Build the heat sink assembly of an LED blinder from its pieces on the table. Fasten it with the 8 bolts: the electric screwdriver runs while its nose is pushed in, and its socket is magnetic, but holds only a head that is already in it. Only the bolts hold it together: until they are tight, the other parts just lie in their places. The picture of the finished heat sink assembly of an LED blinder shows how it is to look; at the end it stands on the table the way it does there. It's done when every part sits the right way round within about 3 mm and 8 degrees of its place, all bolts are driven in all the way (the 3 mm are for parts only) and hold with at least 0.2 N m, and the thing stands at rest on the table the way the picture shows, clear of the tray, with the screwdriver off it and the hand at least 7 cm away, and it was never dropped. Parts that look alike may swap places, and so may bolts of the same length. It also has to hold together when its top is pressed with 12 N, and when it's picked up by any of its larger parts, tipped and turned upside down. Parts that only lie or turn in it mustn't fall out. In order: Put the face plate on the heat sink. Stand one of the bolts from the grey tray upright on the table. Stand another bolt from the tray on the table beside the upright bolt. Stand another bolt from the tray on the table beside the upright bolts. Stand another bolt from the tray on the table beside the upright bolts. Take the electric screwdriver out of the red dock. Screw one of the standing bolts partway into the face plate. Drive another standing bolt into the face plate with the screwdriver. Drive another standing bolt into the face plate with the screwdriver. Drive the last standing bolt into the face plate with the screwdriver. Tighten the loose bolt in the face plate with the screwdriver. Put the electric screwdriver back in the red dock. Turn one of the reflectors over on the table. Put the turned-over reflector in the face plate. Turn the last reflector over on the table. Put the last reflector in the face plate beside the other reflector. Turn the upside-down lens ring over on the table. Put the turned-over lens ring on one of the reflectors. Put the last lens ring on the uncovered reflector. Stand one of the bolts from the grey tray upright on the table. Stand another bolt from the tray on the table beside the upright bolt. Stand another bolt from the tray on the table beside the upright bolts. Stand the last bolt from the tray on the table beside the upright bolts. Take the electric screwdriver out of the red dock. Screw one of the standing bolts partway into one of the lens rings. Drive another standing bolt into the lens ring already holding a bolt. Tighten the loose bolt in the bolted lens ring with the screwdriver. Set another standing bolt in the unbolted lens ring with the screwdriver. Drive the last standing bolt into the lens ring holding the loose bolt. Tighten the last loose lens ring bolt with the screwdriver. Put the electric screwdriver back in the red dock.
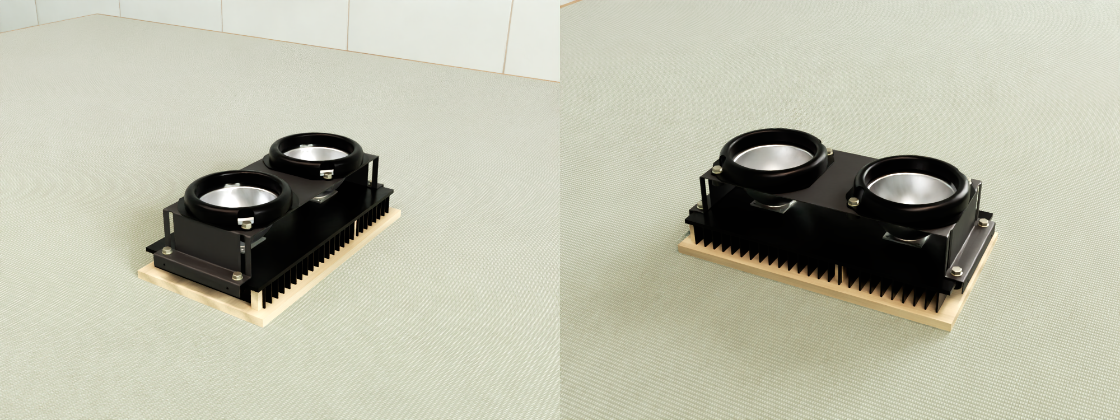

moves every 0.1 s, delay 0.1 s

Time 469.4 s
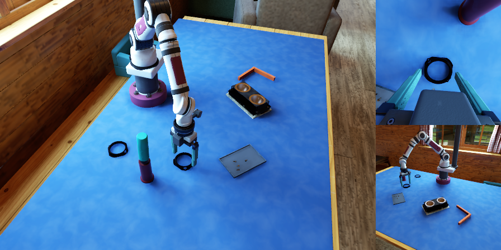C545 R502704405499600499422500563080

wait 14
R500503500
R500506500
R500508500500499500500
R500508500
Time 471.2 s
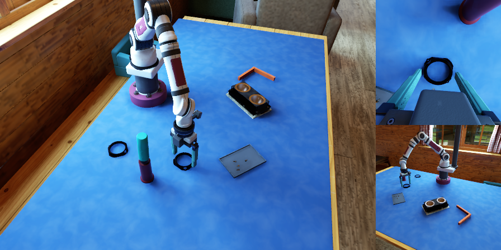C545 R502707405499600499422500563080

R500506500
hold
hold
R500499500500500500497
hold
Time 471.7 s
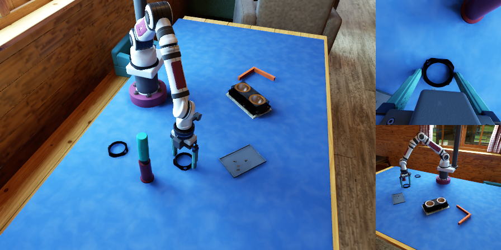C545 R502708405499600499422500562080

R500500500
R500500500500500500497
hold
R500500500500500500497
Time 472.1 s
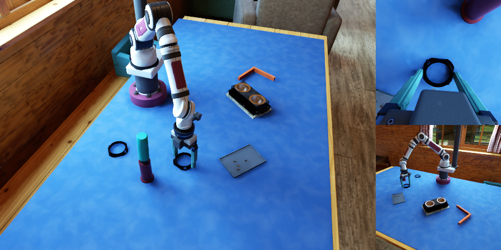C545 R502708405499600499422500562074

hold
R500500500500500500497
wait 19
R500497500
R500492500
R502488503500499500500
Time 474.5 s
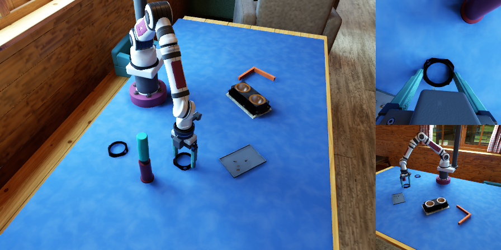C545 R502707405499600499422500562072

R504486506500498500500
R511488510500495500500
R518493516500492500500
R525495523500489500500
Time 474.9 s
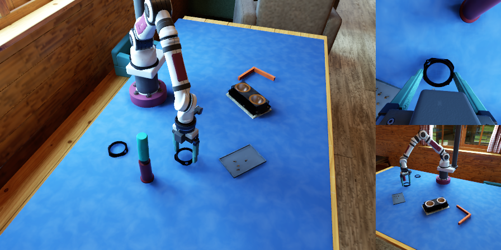C545 R506702408499600499419500558072

R531495529501486500500
R535493532501484500500
R537493534501483500500
R538492536501483499500
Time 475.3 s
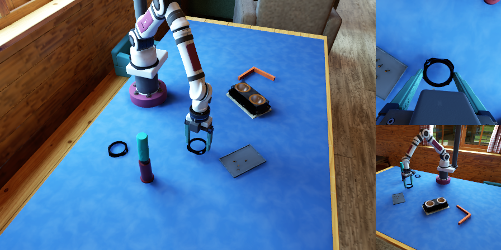C545 R519699420499600499409499540072

R537493538501483499500
R537493538501482499500
R538493537501482500500
R538493537501482500500
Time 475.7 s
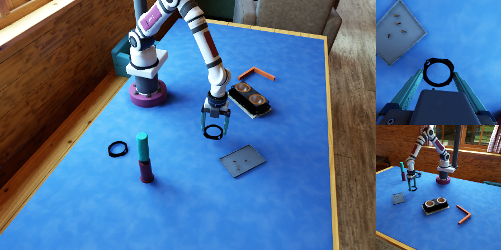C545 R534696436499600498401499516072

R538493537501483499500
R539492537501483499500
R540492537501482499500
R539492537501482499500
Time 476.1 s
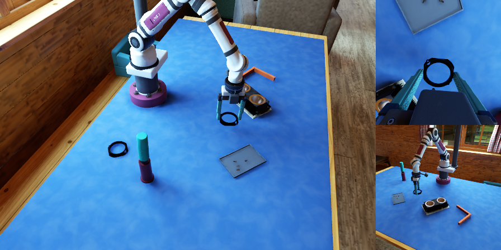C545 R550693451499600498400499491072

R538492536501483499500
R538492536501483500500
R538493536501482500500
R535494534501484499500
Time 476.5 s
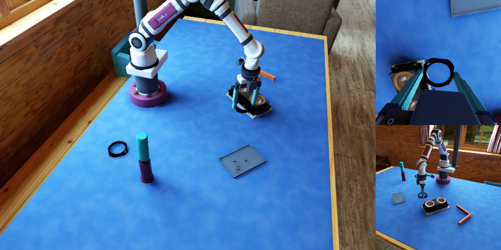C545 R566690466499600498406498466072

R531495532501486499500
R525498525501489499500
R519503518501492499500
R512509510501495499500
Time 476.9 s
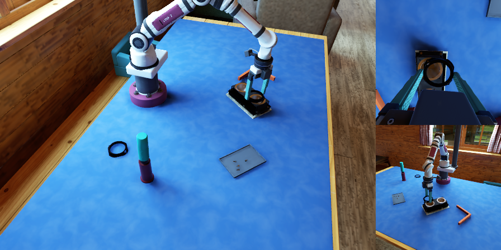C545 R577688478499600498414498450072

R506513503
R502512500
R501508500
hold
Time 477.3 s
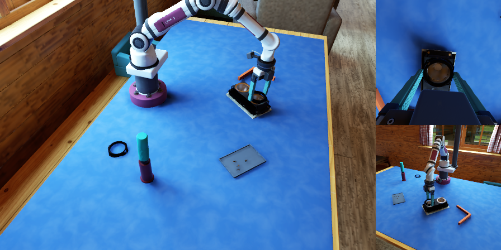C545 R580693480500600499415499447072

hold
hold
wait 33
R501501500
R501502500
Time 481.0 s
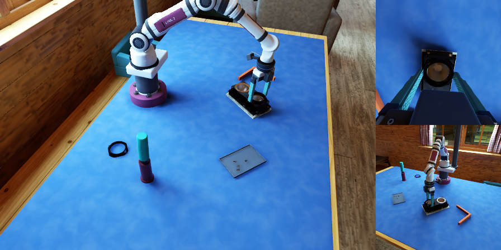C545 R580694480500600499415499447072

R501502500
R501502500
R501502500500499500500
R500501500
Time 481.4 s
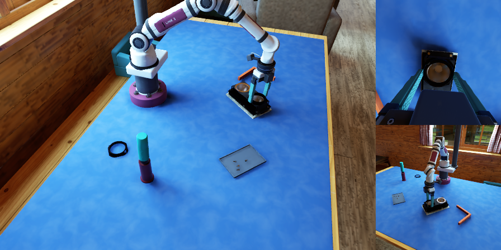C545 R580695480500600499415499447072

hold
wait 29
R500500500500500500507
hold
hold
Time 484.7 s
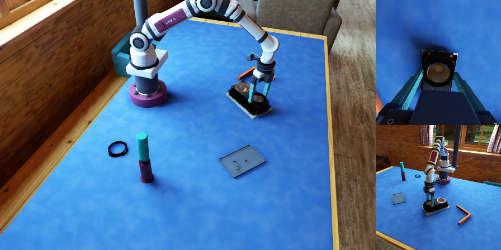C545 R580695480500600499416499446079

hold
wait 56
R500497500
R500492500
R499487498
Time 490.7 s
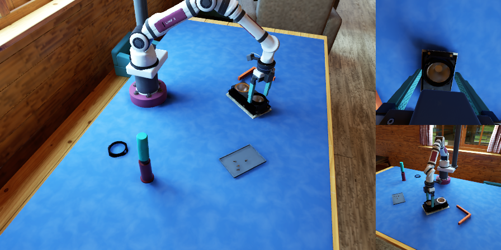C545 R580693480500600499416499446079

R497485494
R493488486500501500500
R489494478
R483500468500501501500
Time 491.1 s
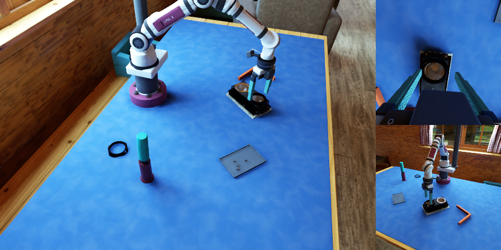C545 R577689474500600499415500447079

R476502459500502501500
R469503454
R465503452500502500500
R462503452499502500500
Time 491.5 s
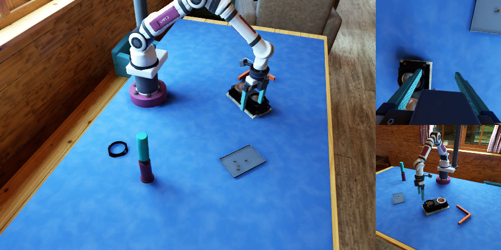C545 R565689456500600500414500449079

R460504454499502501500
R457504457499502501500
R456503460499503501500
R454503462
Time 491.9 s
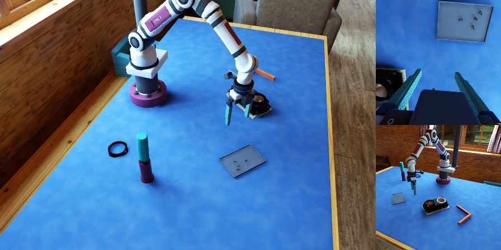C545 R548691438501600500412501452079

R453503464500502501500
R451502467500502501500
R448502470499502501500
R447503473499502501500
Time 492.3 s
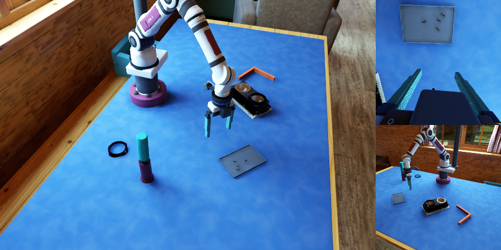C545 R528692424501600500411501454079

R448504476499503502500
R449504479
R448505483500502501500
R448505486500502501500
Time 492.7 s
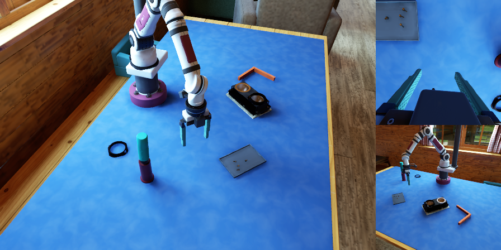C545 R506694415501600500410501457079

R448505487499502501500
R449504490499502502500
R448503494500502502500
R448503498500502501500
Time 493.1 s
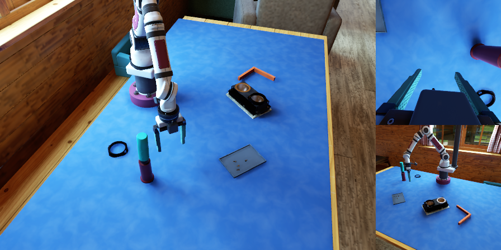C545 R485695411501600500409501460079

R447503501500503501500
R448503503
R450504505500502502500
R452504507500502502500
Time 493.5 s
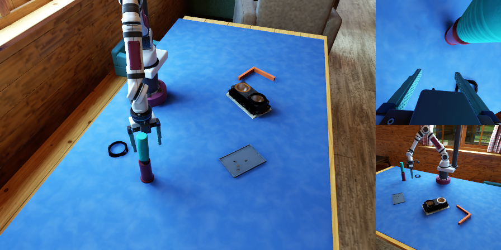C545 R464697412502600500407501463079

R454503508500502501500
R457503509500502501500
R462503510500502502500
R469504511500502502500
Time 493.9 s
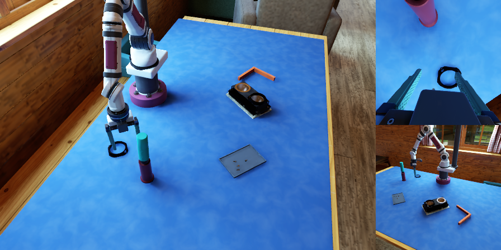C545 R446698416501600499406501465079

R476506510
R484509507
R491513504
R496513501
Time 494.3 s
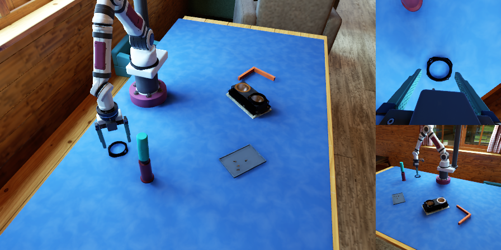C545 R439702419501600499406500466079

R499510500
R500505500
hold
hold
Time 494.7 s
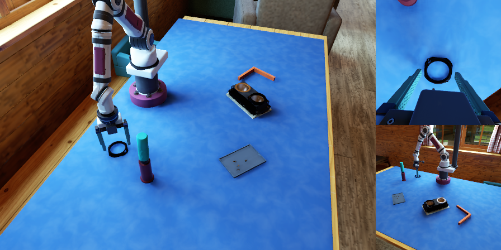C545 R438704419500600499406500466079

R500500500
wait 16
R500503501
R501506501
R501508501
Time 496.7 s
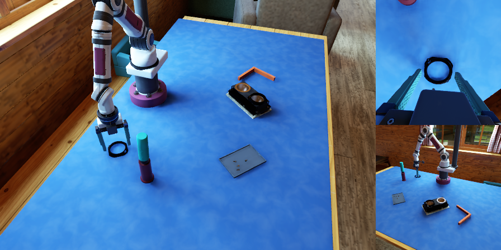C545 R438706419500600499406500466079

R500508500
R500506500
R500503500
hold
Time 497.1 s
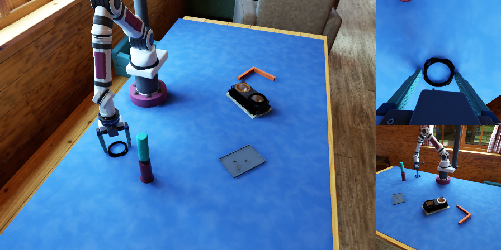C545 R439708419500600499406500466079

R500500500500500500497
hold
hold
R500500500500500500497
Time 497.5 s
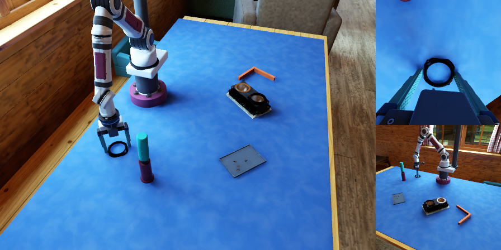C545 R439708419500600499406500466076

hold
R500500500500500500497
hold
R500500500500500500497
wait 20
R500496500
R500491499
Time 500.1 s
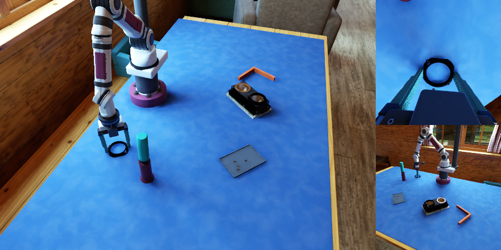C545 R439708419500600499406500466072

R503487499
R507487498
R514490495
R522494492500499499500
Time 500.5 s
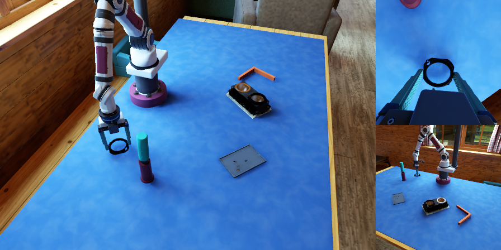C545 R441703418500600499406500466072

R533495490
R542495490500498500500
R547496492500498500500
R549497494500498499500
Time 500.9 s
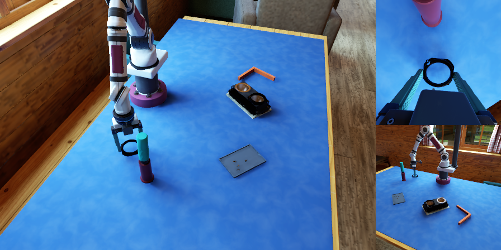C545 R458701414499600499407499464072

R551496496500498499500
R553495498500498499500
R554495501500498498500
R554495504500498498500
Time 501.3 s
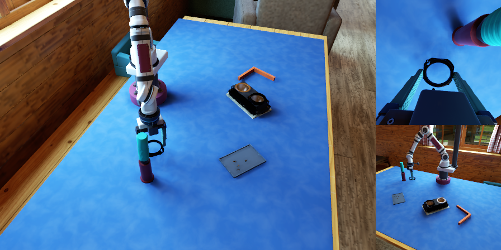C545 R479699414499600499408499462072

R554496506500498498500
R553496510500498499500
R553495514500498499500
R553495518500498498500
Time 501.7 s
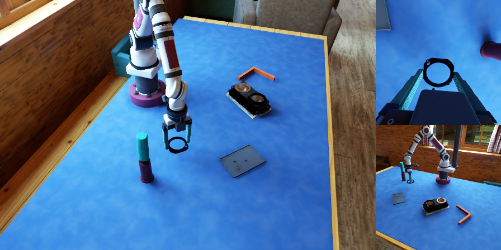C545 R501697417498600499409498459072

R552495522501498498500
R551495526501498498500
R549495529501497499500
R547495532
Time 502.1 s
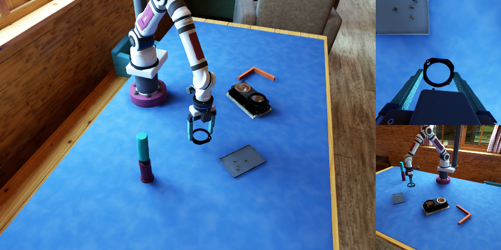C545 R522695428499600499410498456072

R545495535501498499500
R544495537
R542495540501498498500
R540496543501497498500
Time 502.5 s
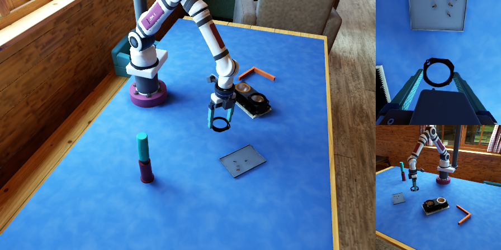C545 R540692443499600499411498454072

R537496547
R535495550501498499500
R532495553501498499500
R527496554501498500500
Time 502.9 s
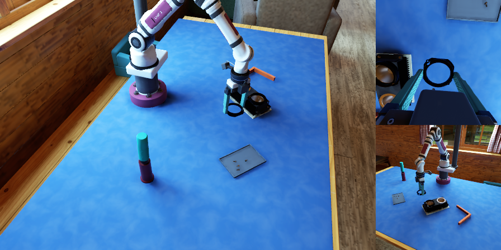C545 R554690463499600498413499451072

R524496555501498499500
R523495557502498499500
R519495555502498499500
R513497551501498500500
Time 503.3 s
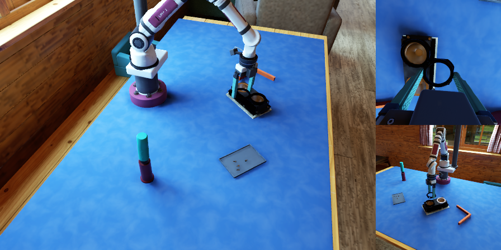C545 R564688486499600498414499449072

R508500542
R505503533
R504508521502499499500
R502513510
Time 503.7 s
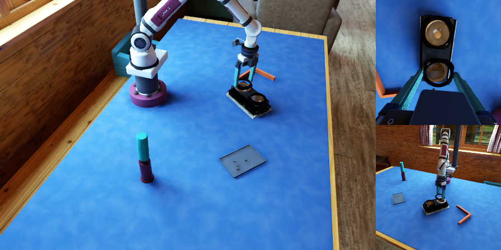C545 R566690500500600499415499447072

R501513503
R501509501
R501505500
R500502500
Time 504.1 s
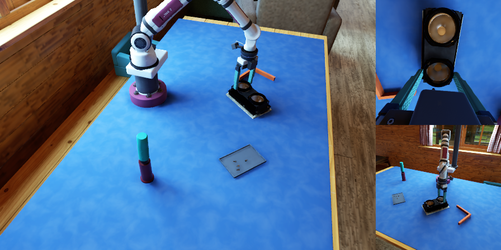C545 R567694501500600500415500447072

hold
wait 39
R501501501
R501502501
R501503500
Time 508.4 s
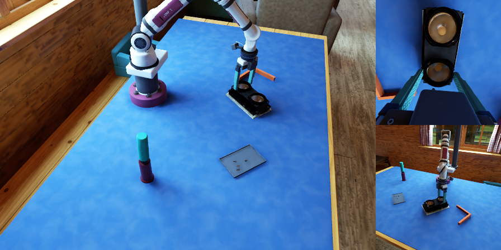C545 R567694501500600500415500447072

R500502500
hold
hold
hold
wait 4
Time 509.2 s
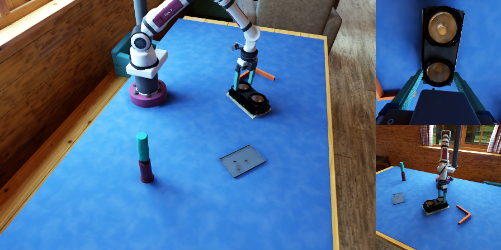C545 R567695501500600500415500447072

hold
hold
hold
hold
hold
hold
hold
hold
hold
hold
hold
hold
hold
hold
hold
hold
hold
hold
hold
hold
hold
hold
hold
hold
hold
R500500500500500500507
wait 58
R500499500
R500495500
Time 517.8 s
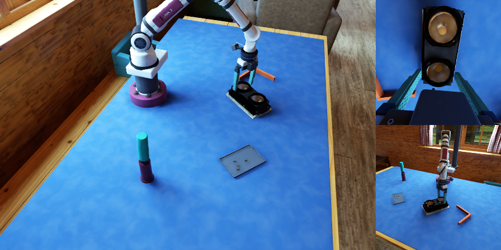C545 R567695501500600500415500447079

R500490499
R500485496500498500500
R499484491500495500460
R499488482500491500460
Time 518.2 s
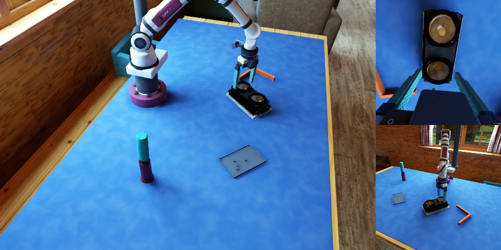C545 R567690500500600500416500445079

R498494473499486499460
R497497463499480499460
R497497455499476499460
R497498451500473499469
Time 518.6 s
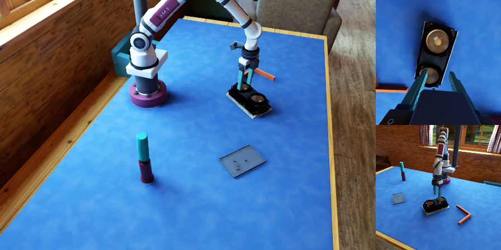C545 R566687487502600500431501427036

R496499449499472499500
R495502448499472498500
R495505447499471498500
R495506446499471498500
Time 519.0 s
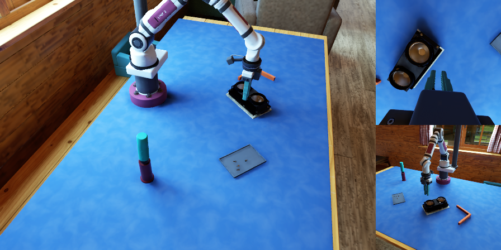C545 R564687466504600502465503406012

R495506446498471499500
R495507446498472498500
R494509447499472498500
R495510447499472498500
